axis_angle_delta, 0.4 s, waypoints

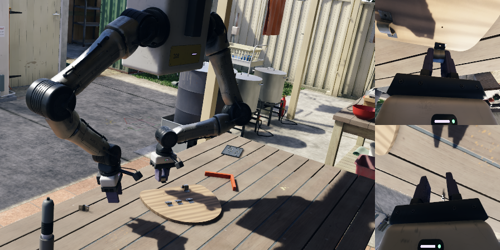R 38 -269 87, 8 26 -96, 47 -86 -20, 36. L 44 8 71, 0 0 -100, -48 -88 0, 20. Base. Camera 884 -1315 801, -47 83 -30, 84 53 13

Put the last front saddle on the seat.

right position: -7.2 -2.3 -2.1; rotation: -0.87 0.17 0.45 16.0; gripper: 3.7
left position: -0.7 0.2 -0.4; rotation: 0.48 0.73 0.48 0.1; gripper: 0.0
base: 0.0 0.0 0.0
